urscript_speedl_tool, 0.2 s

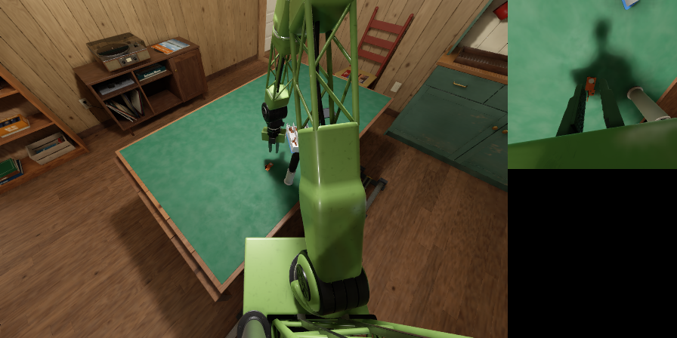R 106 708 626, 8 99 -9, 95 -10 -28, 24. Base. Head 0 54. Camera 782, 0 81 59, 100 0 0

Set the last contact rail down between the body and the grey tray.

speedl(in_tool([0.000, 0.000, 0.000, 0.00, 0.00, 0.00]), a=5)
rq_move(197)
set_base([-0.054, 0.047, 0.04])
set_head([0.00, 0.00])
